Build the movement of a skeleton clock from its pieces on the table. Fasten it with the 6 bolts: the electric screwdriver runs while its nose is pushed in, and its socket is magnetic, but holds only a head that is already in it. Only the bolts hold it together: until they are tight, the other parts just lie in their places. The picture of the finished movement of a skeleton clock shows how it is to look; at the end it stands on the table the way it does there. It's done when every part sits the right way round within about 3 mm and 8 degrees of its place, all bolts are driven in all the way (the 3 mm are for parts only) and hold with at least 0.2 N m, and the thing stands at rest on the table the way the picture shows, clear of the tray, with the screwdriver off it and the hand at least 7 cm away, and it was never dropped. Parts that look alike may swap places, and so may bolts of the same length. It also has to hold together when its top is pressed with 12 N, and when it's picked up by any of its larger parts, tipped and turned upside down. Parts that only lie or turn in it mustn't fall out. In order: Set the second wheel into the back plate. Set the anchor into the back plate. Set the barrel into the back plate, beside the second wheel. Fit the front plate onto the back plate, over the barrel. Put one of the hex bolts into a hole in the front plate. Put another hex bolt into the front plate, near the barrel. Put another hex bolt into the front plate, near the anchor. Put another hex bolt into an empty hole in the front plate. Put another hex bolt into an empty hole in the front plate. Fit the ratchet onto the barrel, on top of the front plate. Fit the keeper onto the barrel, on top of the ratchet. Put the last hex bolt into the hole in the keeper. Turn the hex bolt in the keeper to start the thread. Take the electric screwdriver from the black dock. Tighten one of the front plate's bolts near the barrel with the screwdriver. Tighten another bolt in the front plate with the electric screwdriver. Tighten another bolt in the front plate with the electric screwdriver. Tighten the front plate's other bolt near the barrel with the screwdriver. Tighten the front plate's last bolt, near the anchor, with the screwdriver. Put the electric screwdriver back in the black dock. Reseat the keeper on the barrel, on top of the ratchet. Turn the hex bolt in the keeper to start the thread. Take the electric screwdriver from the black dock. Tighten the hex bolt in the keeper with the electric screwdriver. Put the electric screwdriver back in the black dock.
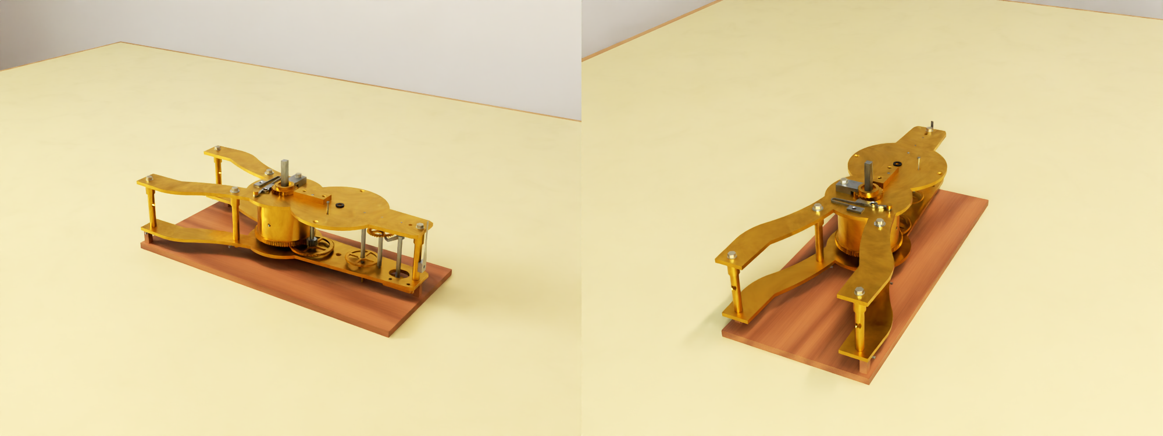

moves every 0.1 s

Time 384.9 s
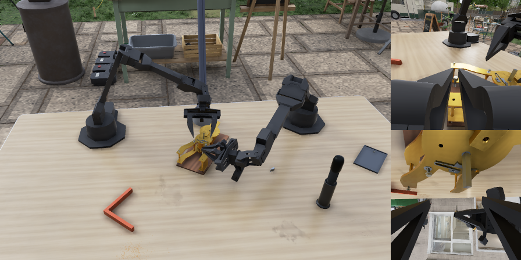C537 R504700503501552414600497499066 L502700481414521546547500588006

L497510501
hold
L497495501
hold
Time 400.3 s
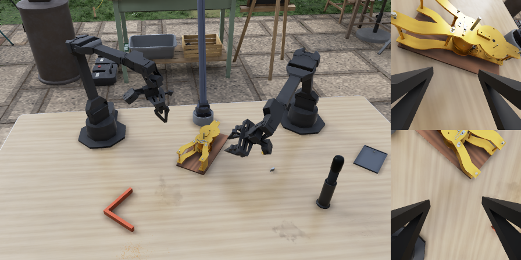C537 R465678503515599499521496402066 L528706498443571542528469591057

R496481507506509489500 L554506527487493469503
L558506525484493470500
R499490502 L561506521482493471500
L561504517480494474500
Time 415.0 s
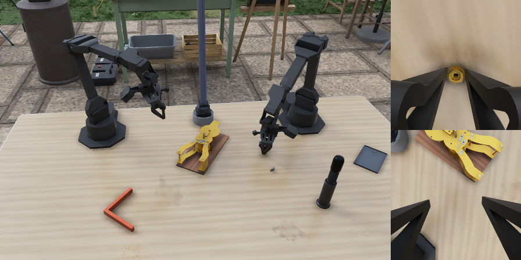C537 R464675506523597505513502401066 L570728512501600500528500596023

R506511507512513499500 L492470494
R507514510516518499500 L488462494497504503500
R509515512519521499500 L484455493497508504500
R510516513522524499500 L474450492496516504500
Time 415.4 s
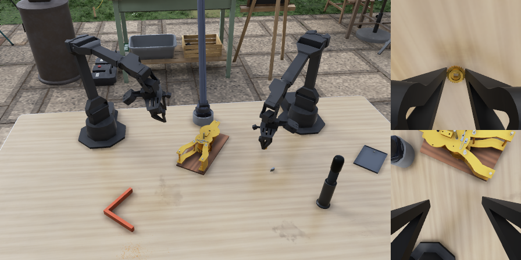C537 R466680509525595518492520402066 L568719511500600500532500595023

R511516514524526500500 L465449491496524504500
R511515513525527501500 L457449490495531504500
R511514512525527501500 L452450491495534505500
R512512510525527502500 L450454492495535505500
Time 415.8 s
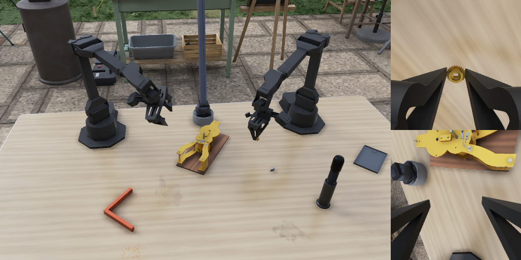C537 R469686514531589535465544418066 L557705508496600497561505579023

R512510509525527502500 L450459494495535505500
R512509508525527503500 L450463497494535505500
R512508507525527504500 L450466499494535505500
R512507505525527504500 L450469501494535505500
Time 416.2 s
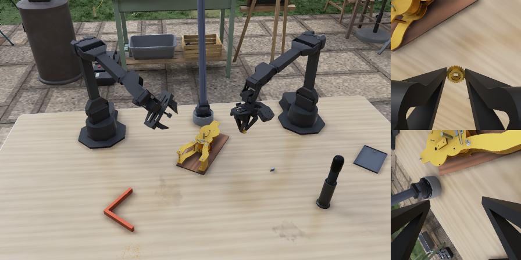C537 R472689516538580546444560442066 L544697507492600495584510553023

R512506504525527505500 L450471503494536505500
R512505502525527505500 L451474505493536505500
R512504500526527505500 L451477507493535505500
R511503498526526505500 L451480508492535505500
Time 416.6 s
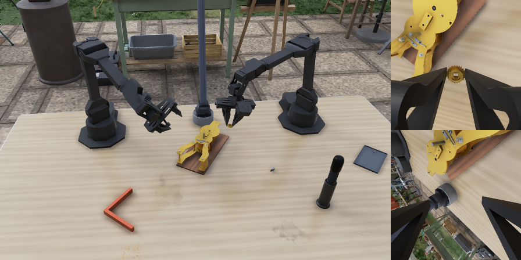C537 R476692518549568555427566484066 L528690508486599493598515511023

R511503497526526506500 L450484509492535505500
R511503495526526506500 L451488510492535505500
R511502494526526506500 L452493512492533505500
R510502492526525506500 L456500512493530505500
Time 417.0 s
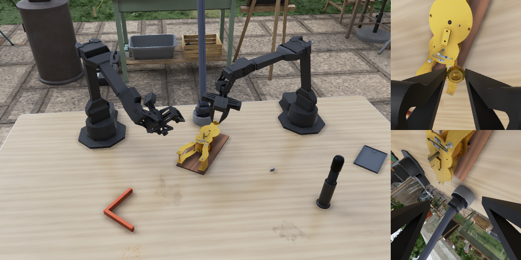C537 R479694517558557558422560518066 L516689511481598493596517477023

R509502490526525507500 L461507511494525505500
R509503488527525507500 L470516509495519504500
R509503487527525507500 L480523506497512503500
R508503485527525506500 L488522504
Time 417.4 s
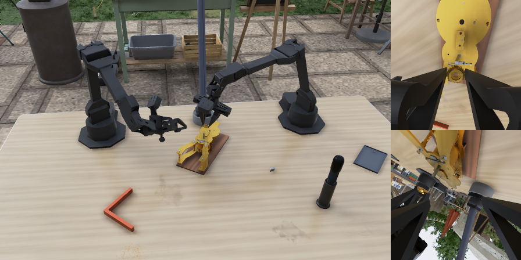C537 R482696514570545555429539558066 L506697514477597493587517453023

R507503484527524506500 L494519503
R506504483526523506500 L496510503
R505504482525522506500
R504503483523520505500
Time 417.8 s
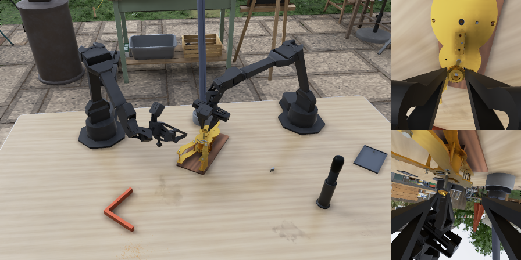C537 R483698509579536549444514582066 L506702514477597493587517453023

R503503485520517504500 L497496503
R502502487515514502500
R501501490511510501500
hold
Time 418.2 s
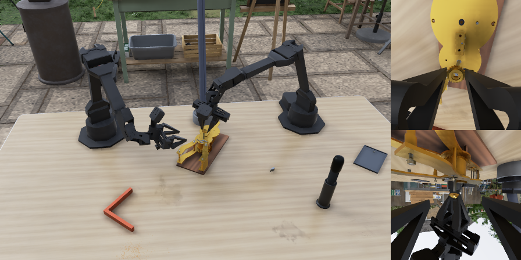C537 R484700506584532543455499589066 L506702514477597493587517453023

R501498495504504500500
hold
hold
R500497498
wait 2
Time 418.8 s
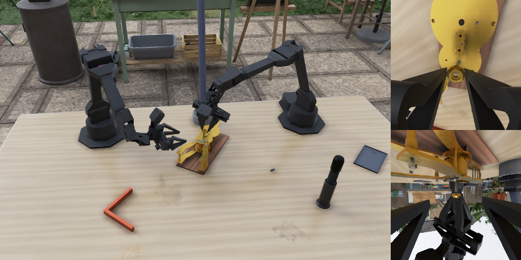C537 R484700506585531542457496590066 L506702514477597493587517453023

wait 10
L497494502
hold
hold
hold
hold
hold
hold
hold
hold
L497495502
L497497502499502501500
L497500502
L497501502
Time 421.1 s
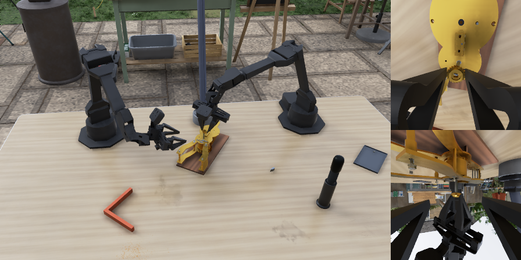C537 R484700506585531542457495590066 L506703514477597493586517452023

L497501502
L497499502
L497498502
hold
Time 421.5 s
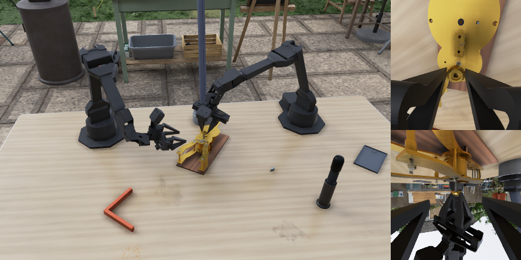C537 R484700506585531542457495590066 L506704514477597493586517452023

hold
hold
hold
hold
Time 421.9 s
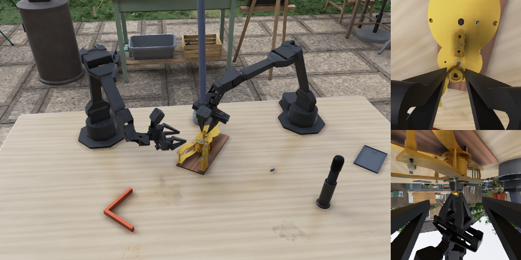C537 R484700506585531542457495590066 L506704514477597493586517452023

hold
hold
hold
hold
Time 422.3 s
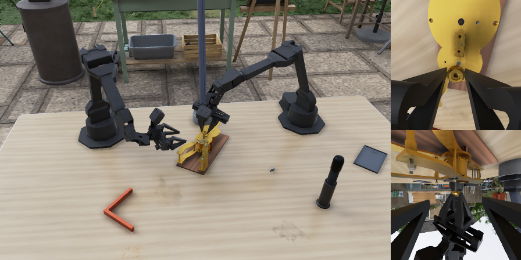C537 R484700506585531542457495590066 L506704514477597493586517452023

hold
hold
hold
hold
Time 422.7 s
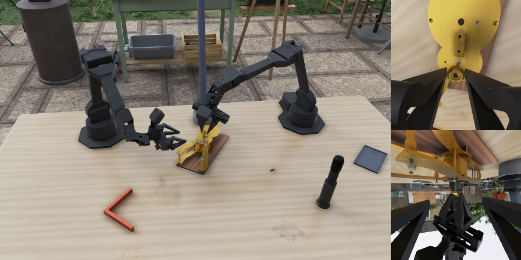C537 R484700506585531542457495590066 L506704514477597493586517452023

hold
hold
hold
hold
hold
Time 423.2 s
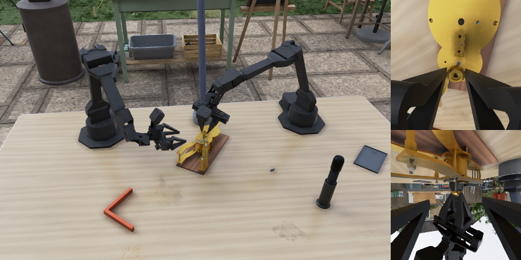C537 R484700506585531542457495590066 L506704514477597493586517452023

hold
hold
hold
hold
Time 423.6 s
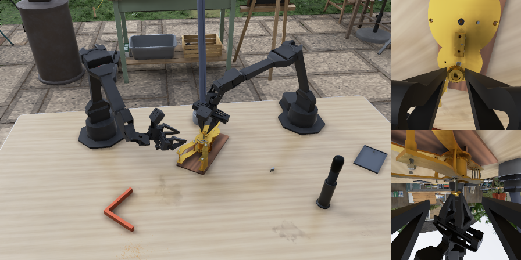C537 R484700506585531542457495590066 L506704514477597493586517452023

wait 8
L497496502
L495493502500501502500
L492492502500500503500
L491491501
L490490501
L491490501499500503500
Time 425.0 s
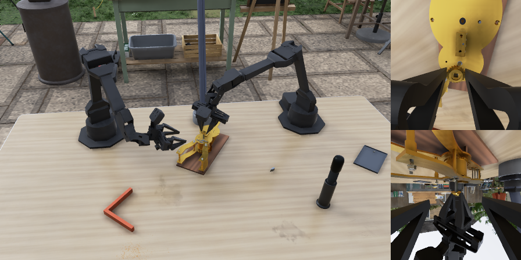C537 R484700506585531542457495590066 L505704514477597493586517452023

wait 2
L491489502
L491490502
L492491502
L492493503
hold
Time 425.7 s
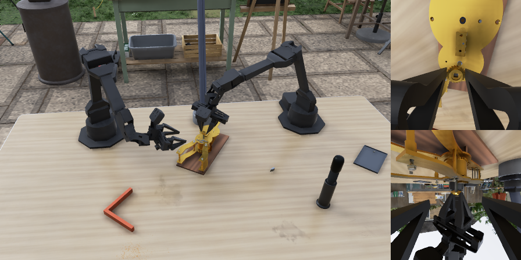C537 R484700506585531542457495590066 L505704514477597493586517453023

hold
hold
hold
hold
hold
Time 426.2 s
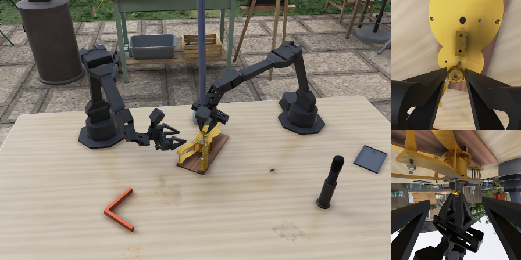C537 R484700506585531542457495590066 L505704514477597493586517453023

hold
hold
hold
hold
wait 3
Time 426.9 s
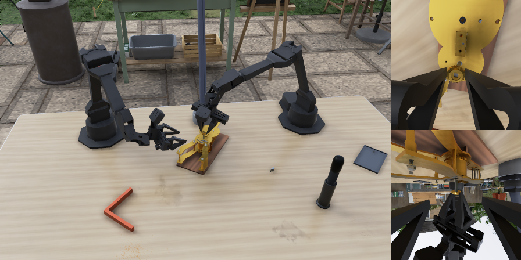C537 R484700506585531542457495590066 L505704514477597493586517453023

hold
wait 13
L492492503499501503500
L493492503500501500500
L493493503501500496500
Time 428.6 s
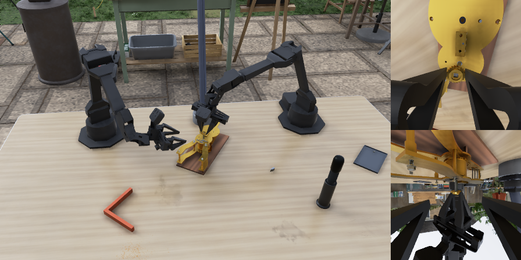C537 R484700506585531542457495590066 L505704514477597493586517453023

L493493503502500493500
L493494503502500492500
L494494503502500492500
L495494503502500492500
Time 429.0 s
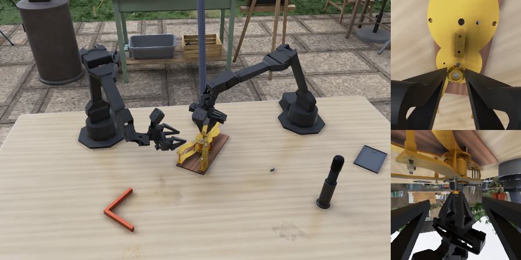C537 R484700506585531542457495590066 L505705514488599496588509454023

L496494503502500492500
L496494503502500492500
L496493503502500494500
L496491502
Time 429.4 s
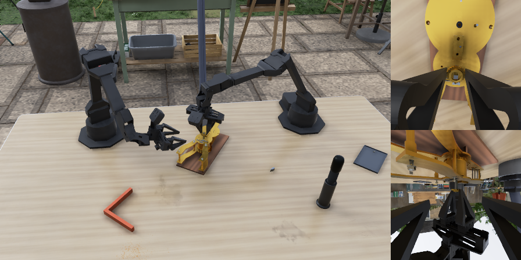C537 R484700506585531542457495590066 L505706514498600499589502454023

L497494503
L498498505500500501500
L497502506
L497504506501501501500
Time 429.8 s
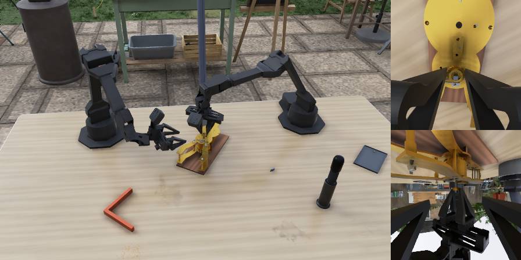C537 R484700506585531542457495590066 L505706514500600500589500454023

L497504507
L497505508
L497504508
L497503508
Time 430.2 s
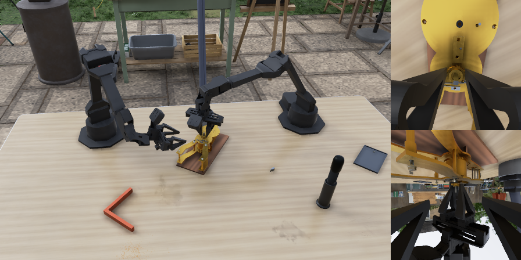C537 R484700506585531542457495590066 L505709514500600500589500454023

L497502508
L497502508
hold
L497500508
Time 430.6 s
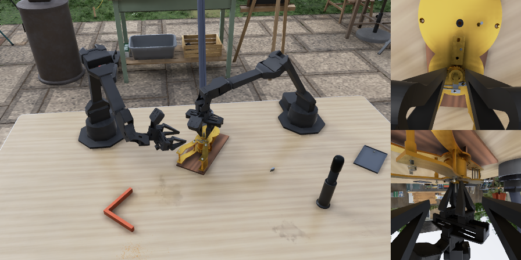C537 R484700506585531542457495590066 L505711514500600500589500454023

hold
hold
hold
hold
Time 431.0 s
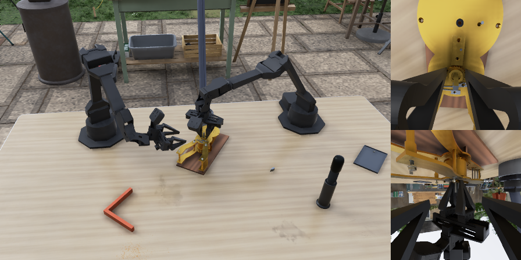C537 R484700506585531542457495590066 L505711514500600500589500454023

hold
hold
hold
hold
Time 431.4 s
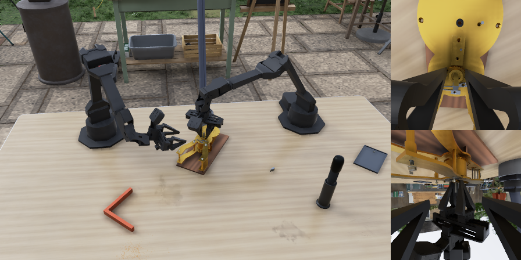C537 R484700506585531542457495590066 L505711514500600500589500454023

hold
hold
hold
hold
hold
